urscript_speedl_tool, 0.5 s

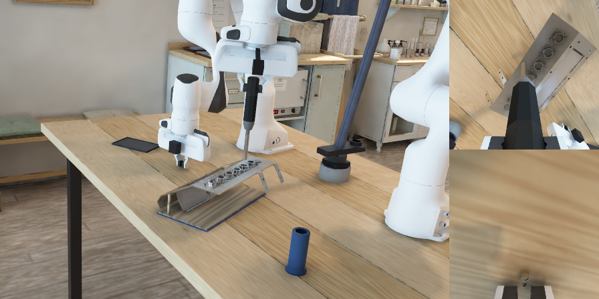R -88 578 1587, 0 100 0, 78 -1 -63, 10. L 88 242 1239, 0 100 3, -100 0 -1, 28. Camera 595, 3 31 95, 100 -8 0

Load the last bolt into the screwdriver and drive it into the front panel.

speedl(in_tool([0.002, 0.000, 0.003, 0.00, 0.00, 0.00]), a=5) # right
rq_move(224) # right
speedl(in_tool([0.000, 0.000, 0.000, 0.00, 0.00, 0.00]), a=5) # left
rq_move(255) # left
